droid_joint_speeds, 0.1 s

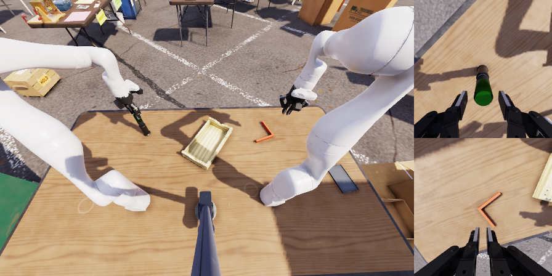R joints 14 13 36 103 -8 67 5, 420 -427 1021, 0 0 -100, 33 94 0, 12. L joints -41 32 -51 98 26 62 23, 485 381 957, 0 -2 -100, -65 -76 1, 55. Camera -90 -2 1573, 54 -2 -84, -3 -100 0

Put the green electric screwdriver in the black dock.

[0.00, 0.00, 0.00, 0.00, 0.00, 0.00, 0.00, 0.85, -0.08, -0.20, -0.10, -0.30, -0.20, 0.42, 0.18, 0.35]
